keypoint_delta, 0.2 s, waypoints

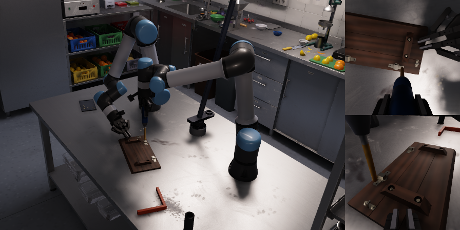R -203 1094 1668, 63 53 -57, -67 0 -74, 10. L -100 928 1647, 1 100 0, -50 0 87, 32. Camera 1892, 3 50 87, 100 -5 0

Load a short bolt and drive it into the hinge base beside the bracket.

R500500500 L500501500505500492495500509
